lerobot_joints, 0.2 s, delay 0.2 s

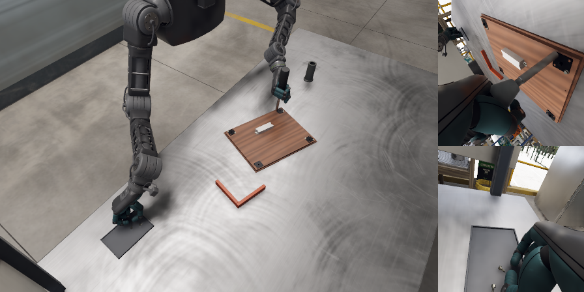R joints 3 19 30 91 -20 -86 88, 401 -667 12, 24 -10 -97, -42 -91 -1, 1, tips 18 35 105, 19 59 106, 7 43 71, -10 40 64. L joints 28 58 -67 127 -9 -31 -33, 488 109 121, 97 0 -24, 7 95 31, 0, tips 37 -65 101, 20 -35 72, 5 -34 71, -9 -30 68. Torso joints 331. Base. Camera 936 -801 962, -45 47 -76, 72 69 0
{"right_j1.pos": 3.1, "right_j2.pos": 19.5, "right_j3.pos": 30.1, "right_j4.pos": 90.7, "right_j5.pos": -20.4, "right_j6.pos": -86.4, "right_j7.pos": 88.2, "right_grip.pos": 1, "right_thumb_x.pos": 17.9, "right_thumb_y.pos": 34.9, "right_thumb_z.pos": 104.8, "right_index_x.pos": 18.6, "right_index_y.pos": 59.2, "right_index_z.pos": 106.1, "right_middle_x.pos": 6.6, "right_middle_y.pos": 43.3, "right_middle_z.pos": 71.5, "right_ring_x.pos": -10.0, "right_ring_y.pos": 40.1, "right_ring_z.pos": 63.6, "left_j1.pos": 28.3, "left_j2.pos": 57.7, "left_j3.pos": -67.0, "left_j4.pos": 127.0, "left_j5.pos": -9.4, "left_j6.pos": -30.8, "left_j7.pos": -32.9, "left_grip.pos": 0, "left_thumb_x.pos": 37.0, "left_thumb_y.pos": -65.4, "left_thumb_z.pos": 101.3, "left_index_x.pos": 19.6, "left_index_y.pos": -34.7, "left_index_z.pos": 71.8, "left_middle_x.pos": 5.5, "left_middle_y.pos": -34.3, "left_middle_z.pos": 71.1, "left_ring_x.pos": -8.9, "left_ring_y.pos": -30.0, "left_ring_z.pos": 67.6, "t1.pos": 331.3, "forward.pos": 0.0, "left.pos": 0.0, "turn_left.pos": 0.0}

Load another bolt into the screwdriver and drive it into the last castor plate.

{"right_j1.pos": 3.8, "right_j2.pos": 20.2, "right_j3.pos": 29.5, "right_j4.pos": 87.2, "right_j5.pos": -20.0, "right_j6.pos": -82.9, "right_j7.pos": 87.7, "right_grip.pos": 0, "right_thumb_x.pos": 18.1, "right_thumb_y.pos": 38.4, "right_thumb_z.pos": 104.5, "right_index_x.pos": 19.1, "right_index_y.pos": 55.2, "right_index_z.pos": 105.8, "right_middle_x.pos": 6.6, "right_middle_y.pos": 43.4, "right_middle_z.pos": 66.7, "right_ring_x.pos": -10.0, "right_ring_y.pos": 40.2, "right_ring_z.pos": 59.0, "left_j1.pos": 26.8, "left_j2.pos": 57.3, "left_j3.pos": -66.4, "left_j4.pos": 126.5, "left_j5.pos": -11.7, "left_j6.pos": -30.4, "left_j7.pos": -32.1, "left_grip.pos": 0, "left_thumb_x.pos": 33.8, "left_thumb_y.pos": -71.0, "left_thumb_z.pos": 98.1, "left_index_x.pos": 21.6, "left_index_y.pos": -43.7, "left_index_z.pos": 56.7, "left_middle_x.pos": 5.5, "left_middle_y.pos": -44.3, "left_middle_z.pos": 54.1, "left_ring_x.pos": -9.7, "left_ring_y.pos": -41.9, "left_ring_z.pos": 48.5, "t1.pos": 331.0, "forward.pos": 0.0, "left.pos": 0.0, "turn_left.pos": 0.0}
